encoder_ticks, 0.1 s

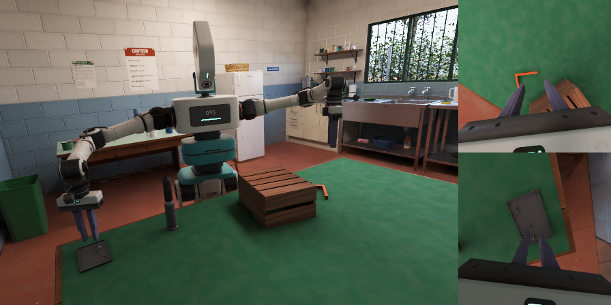R joints 60 71 -65 72 -97 87 13, 442 -546 53, -5 2 -100, -23 -97 0, 25. L joints 112 68 -96 84 97 -105 -104, 459 460 268, 0 0 -100, 87 -50 0, 53. Torso joints 335. Base. Camera 1371 -314 555, -92 30 -26, 32 95 -5
2732,2852,1307,2865,946,3035,2193,25,3320,2822,955,3000,3147,855,865,53,335,0,0,2048

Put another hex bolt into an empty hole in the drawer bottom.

2709,2845,1300,2854,943,3003,2193,25,3320,2822,955,3000,3147,855,865,53,335,0,0,2048
